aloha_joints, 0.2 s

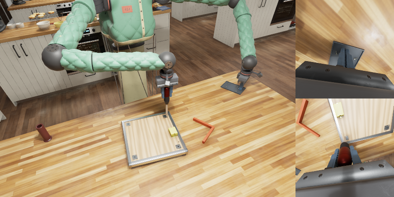R joints 76 32 -93 108 -106 83 -93, 689 -16 203, 0 0 -100, -17 -99 0, 32. L joints 65 72 -100 95 78 -56 55, 640 597 15, 0 0 -100, 47 -88 0, 2. Torso joints 814. Base. Camera 1390 -357 821, -74 24 -63, 36 93 -7
[1.128, 1.264, -1.751, 1.651, 1.356, -0.978, 0.960, 0.02, 1.323, 0.553, -1.631, 1.881, -1.843, 1.449, -1.618, 0.29, 0.814, 0.000, 0.000, 0.000]

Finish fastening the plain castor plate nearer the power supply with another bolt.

[1.131, 1.268, -1.748, 1.657, 1.359, -0.984, 0.958, 0.00, 1.323, 0.553, -1.630, 1.882, -1.842, 1.450, -1.618, 0.00, 0.814, 0.000, 0.000, 0.000]
